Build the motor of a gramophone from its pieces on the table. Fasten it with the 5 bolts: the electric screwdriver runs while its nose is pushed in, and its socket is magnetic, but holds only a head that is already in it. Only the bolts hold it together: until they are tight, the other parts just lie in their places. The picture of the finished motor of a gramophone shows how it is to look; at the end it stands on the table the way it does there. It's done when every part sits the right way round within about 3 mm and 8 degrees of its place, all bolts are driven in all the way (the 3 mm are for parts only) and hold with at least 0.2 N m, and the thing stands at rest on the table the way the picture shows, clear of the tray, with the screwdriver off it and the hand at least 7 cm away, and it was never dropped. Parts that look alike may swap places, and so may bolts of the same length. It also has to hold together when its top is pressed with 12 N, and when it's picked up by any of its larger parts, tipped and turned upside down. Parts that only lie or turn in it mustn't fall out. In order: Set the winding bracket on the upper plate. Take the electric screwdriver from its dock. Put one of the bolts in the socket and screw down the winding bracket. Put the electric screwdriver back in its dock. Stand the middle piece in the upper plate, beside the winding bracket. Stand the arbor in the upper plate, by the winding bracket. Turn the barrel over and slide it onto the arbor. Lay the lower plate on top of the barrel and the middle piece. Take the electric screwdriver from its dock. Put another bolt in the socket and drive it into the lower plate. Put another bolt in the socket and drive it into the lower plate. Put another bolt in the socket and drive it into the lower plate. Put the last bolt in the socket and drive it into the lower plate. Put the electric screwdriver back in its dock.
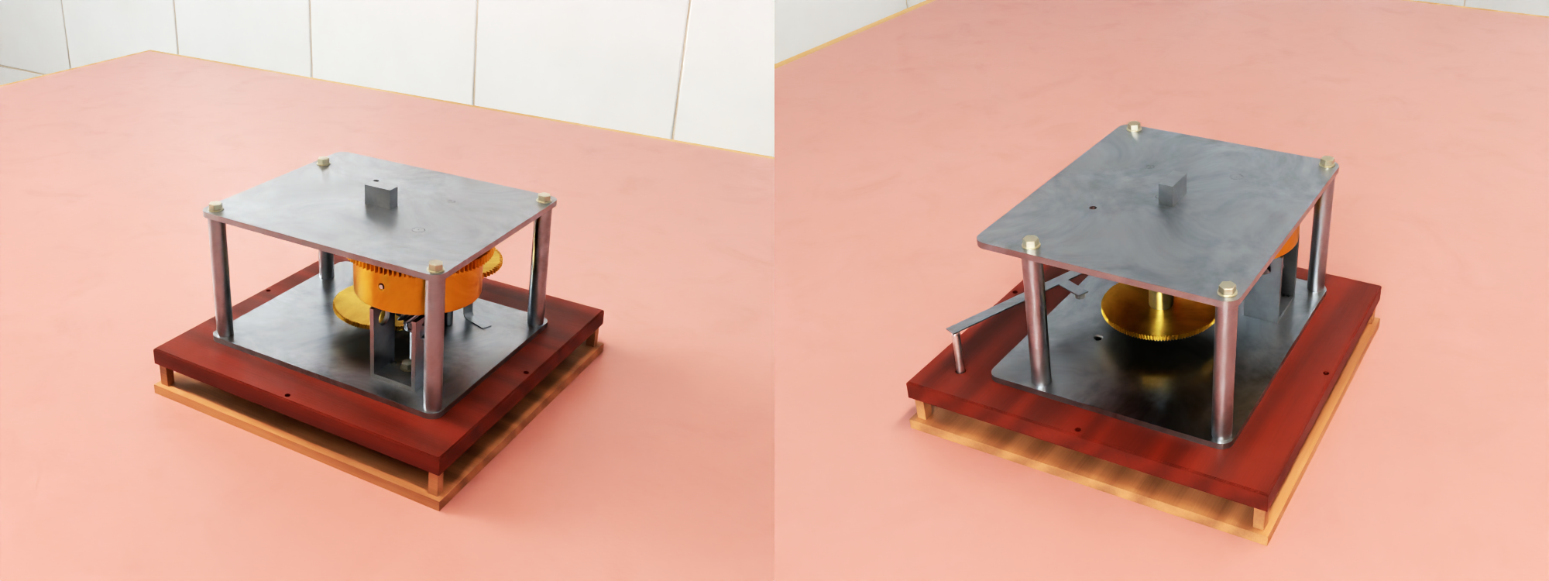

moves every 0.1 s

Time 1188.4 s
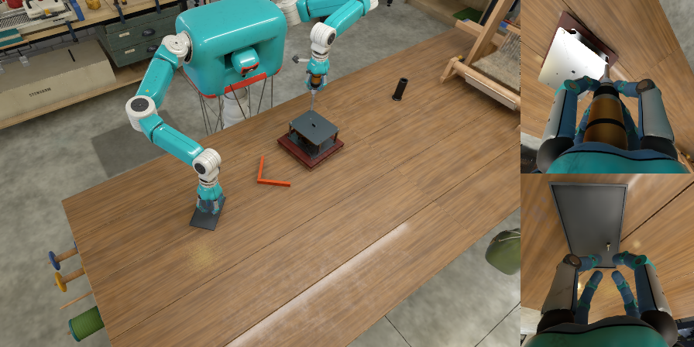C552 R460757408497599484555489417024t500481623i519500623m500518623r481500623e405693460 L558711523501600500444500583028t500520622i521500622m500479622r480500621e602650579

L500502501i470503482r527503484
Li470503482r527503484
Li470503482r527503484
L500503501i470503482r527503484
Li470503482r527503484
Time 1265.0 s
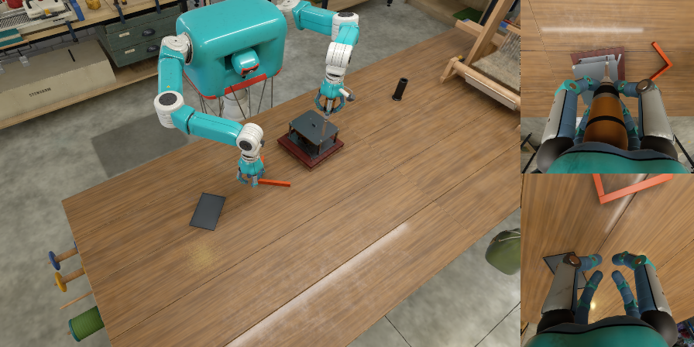C552 R495741427500600500536500407024t500481623i518500623m500519623r481500623e430686459 L564702477500600498480498402028t500521622i522500622m500479621r481500621e581664548

Li469504480m502530481r528504482
Li469504480m502530481r528504482
Li469504480m502530480r528504482
Li469504480m502530481r528504482
Li469504480m502530481r528504482
Li469504480m502530481r528504482
Li469504480m502530481r528504482
Li469504480m502530481r528504482
Li469504480m502530481r527504482
Li469504480m502530481r527504482
Li469504480m502530481r527504482
Li469504480m502530481r528504482
Li469504480m502530481r528504482
Li469504480m502530481r528504482
Li469504480m502530481r528504482
Li469504480m502530481r528504482
Li469504480m502530481r528504482
Li469504480m502530481r528504482
Li469504480m502530481r528504482
Li469504480m502530481r528504482
Li469504480m502530481r528504482
Li469504480m502530481r528504482
Li469504480m502530481r528504482
Li469504480m502530481r528504482
Li469504480m502530481r527504482
Li469504480m502530481r527504482
Li469504480m502530481r528504482
Li469504480m502530481r528504482
Li469504480m502530481r527504482
Li469504480m502530481r527504482
Li469504480m502530481r527504482
Li469504480m502530481r527504482
Li469504480m502530481r527504482
Li469504480m502530481r527504482
Li469504480m502530481r527504482
Li469504480m502530481r527504482
Li469504480m502530481r527504482
Li469504480m502530481r527504482
Li469504480m502530481r527504482
Li469504480m502530481r527504482
Li469504480m502530481r527504482
Li469504480m502530481r527504482
Li469504480m502530481r527504482
Li469504480m502530481r527504482
Li469504480m502530481r527504482
Li469504480m502530481r527504482
Li469504480m502530481r527504482
Li469504480m502530481r527504482
Li469504480m502530481r527504482
Li469504480m502530481r527504482
Li469504480m502530481r527504482
Li469504480m502530481r527504482
Li469504480m502530481r527504482
Li469504480m502530481r527504482
Li469504480m502530481r527504482
Li469504480m502530481r527504482
Li469504480m502530481r527504483
Li469504480m502530481r527504483
Li469504480m502530481r527504482
Li469504480m502530481r527504482
Li469504480m502530481r527504482
Li469504480m502530481r527504483
Li469504480m502530481r527504483
Li469504480m502530481r527504482
Li469504480m502530481r527504482
Li469504480m502530481r527504483
Li469504480m502530481r527504483
Li469504480m502530481r527504483
Li469504480m502530481r527504482
Li469504480m502530481r527504482
Li469504480m502530481r527504483
Li469504480m502530481r527504483
Li469504480m502530481r527504483
Li469504480m502530481r527504482
Li469504480m502530481r527504482
Li469504480m502529481r527504483
Li469504480m502529481r527504483
Li469504480m502529481r527504483
Li469504480m502530481r527504482
Li469504480m502529481r527504482
Li469504480m502529481r527504483
Li469504480m502529481r527504483
Li469504480m502529481r527504483
Li469504480m502529481r527504482
Li469504480m502529481r527504482
Li469504480m502529481r527504483
Li469504480m502529481r527504483
Li469504480m502529481r527504483
Li469504480m502529481r527504482
Li469504480m502529481r527504482
Li469504480m502529481r527504483
Li469504480m502529481r527504483
Li469504480m502529481r527504483
Li469504480m502529482r527504483
Li469504480m502529482r527504483
Li469504480m502529481r527504483
Li469504480m502529481r527504483
Li469504480m502529482r527504483
Li469504480m502529482r527504483
Li469504480m502529482r527504483
Li469504480m502529481r527504483
Li469504480m502529481r527504483
Li469504480m502529482r527504483
Li469504480m502529482r527504483
Li469504480m502529482r527504483
Li469504480m502529482r527504483
Li469504480m502529482r527504483
Li469504480m502529482r527504483
Li469504480m502529482r527504483
Li469504480m502529482r527504483
Li469504480m502529482r527504483
Li469504480m502529482r527504483
Li469504480m502529482r527504483
Li469504480m502529482r527504483
Li469504480m502529482r527504483
Li469504480m502529482r527504483
Li469504480m502529482r527504483
Li469504480m502529482r527504483
Li469504480m502529482r527504483
Li469504480m502529482r527504483
Li469504480m502529482r527504483
Li469504480m502529482r527504483
Li469504480m502529482r527504483
Li469504480m502529482r527504483
Li469504480m502529482r527504483
Li469504480m502529482r527504483
Li469504480m502529482r527504483
Li469504480m502529482r527505483
Li469504480m502529482r527505483
Li469504480m502529482r527505483
Li469504480m502529482r527505483
Li469504480m502529482r527505483
Li469504480m502529482r527505483
Li469504480m502529482r527505483
Li469504480m502529482r527505483
Li469504480m502529482r527505483
Li469504480m502529482r527505483
Li469504480m502529482r527505483
Li469504480m502529482r527505483
Li469504480m502529482r527505483
Li469504480m502529482r527505483
Li469504480m502529482r527505483
Li469504480m502529482r527505483
Li469504480m502529482r527505483
Li469504480m502529482r527505483
Li469504480m502529482r527505483
Li469504480m502529482r527505483
Li469504480m502529482r527505483
Li469504480m502529482r527505483
Li469504480m502529482r527505483
Lt500478488i469504480m502529482r527505483
Li469504480m502529482r527505483
Li469504480m502529482r527505483
Li469504480m502529482r527505483
Li469504480m502529482r527505483
Li469504480m502529482r527505483
Li469504480m502529482r527505483
Li469505480m502529482r527505483
Li469505480m502529482r527505483
Li469505480m502529482r527505483
Li469505480m502529482r527505483
Li469505480m502529482r527505483
Li469505480m502529482r527505483
Li469505480m502529482r527505483
Li469505480m502529482r527505483
Li469505480m502529482r527505483
Li469505480m502529482r527505483
Li469505480m502529482r527505483
Li469505480m502529482r527505483
Li469505480m502529482r527505483
Li469505480m502529482r527505483
Li469505480m502529482r527505483
Li469505480m502529482r527505483
Li469505480m502529482r527505483
Li469505480m502529482r527505483
Li469505480m502529482r527505483
Li469505480m502529482r527505483
Li469505480m502529482r527505483
Li469505480m502529482r527505483
Li469505480m502529482r527505483
Li469505480m502529482r527505483
Li469505480m502529482r527505483
Li469505480m502529482r527505483
Li469505480m502529482r527505483
Li469505480m502529482r527505483
Li469505480m502529482r527505483
Li469505480m502529482r527505483
Li469505480m502529482r527505483
Li469505480m502529482r527505483
Li469505480m502529482r527505483
Li469505480m502529482r527505483
Li469505480m502529482r527505483
Li469505480m502529482r527505483
Li469505480m502529482r527505483
Li469505480m502529482r527505483
Li469505480m502529482r527505483
Li469505480m502529482r527505483
Li469505480m502529482r527505483
Li469505480m502529482r527505483
Li469505480m502529482r527505483
Li469505480m502529482r527505483
Li469505480m502529482r527505483
Li469505480m502529482r527505483
Li469505480m502529482r527505483
Li469505480m502529482r527505483
Li469505480m502529482r527505483
Li469505480m502529482r527505483
Li469505480m502529482r527505483
Li469505480m502529482r527505483
Li469505480m502529482r527505483
Li469505480m502529482r527505483
Li469505480m502529482r527505483
Li469505480m502529482r527505483
Li469505480m502529482r527505483
L501497502i469505480m502529482r527505483
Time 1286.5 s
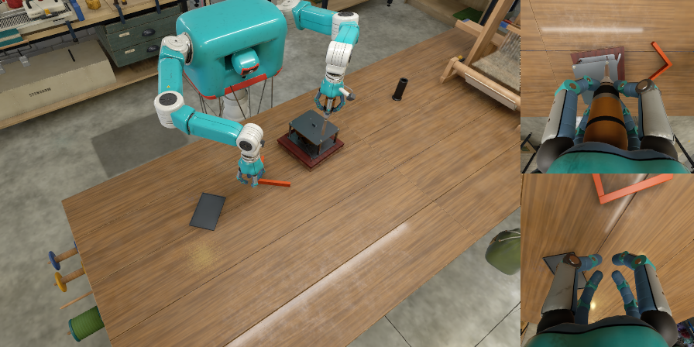C552 R495741427500600500536500407024t500481623i518500623m500519623r481500623e430686459 L564702477500600498480498402028t500521622i522500622m500479622r481500621e581663548

L507498508500497500500i469505480m502529482r527505483
L515498515500494500500i469505480m502529482r527505483
R500498501499500500500 L525497524500491500500i469505480m502529482r527505483
L532497530500488500500i469505480m502529482r527505483
L535497533500487500500i469505480m502529482r527505483
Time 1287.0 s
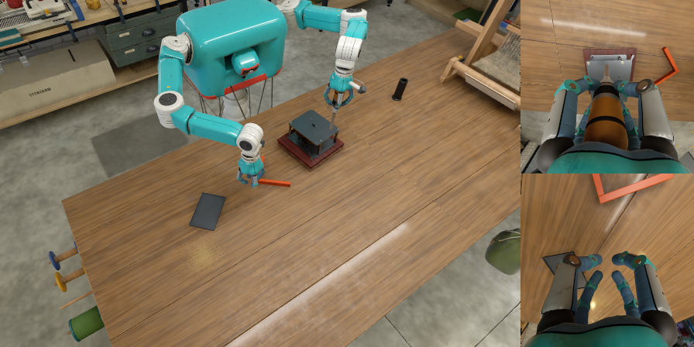C552 R495741427500600499536499407024t500481623i518500623m500519623r481500623e430686459 L574702487500600498494498400028t500521622i522500622m500479622r481500621e592664557

L535496534500487500500i469505480m502529482r527505483
L535496534501487500500i469505480m502529482r527505483
L535495534501487500500i469505480m502529482r527505483
L535496534500487500500i469505480m502529482r527505483
L535498534500487500500i469505480m502529482r527505483
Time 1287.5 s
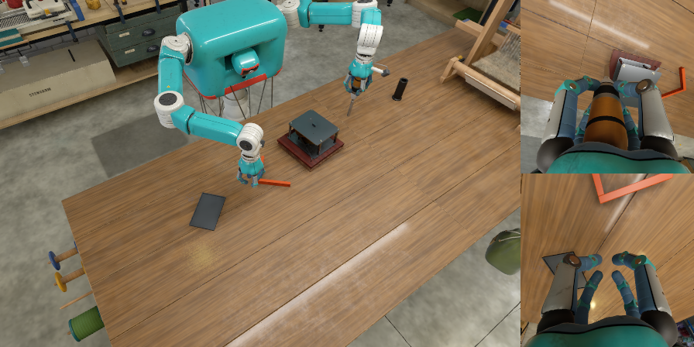C552 R495741427500600499536499407024t500481623i518500623m500519623r481500623e430686459 L595701505501600498519498402028t500521622i522500622m500479622r481500621e606664576

L534499535501487500500i469505480m502529482r527505483
L534499535501487500500i469505480m502529482r527505483
L534501536500487500500i469505480m502529482r527505483
L535502536500487500500i469505480m502529482r527505483
L536502536500487500500i469505480m502529482r527505483
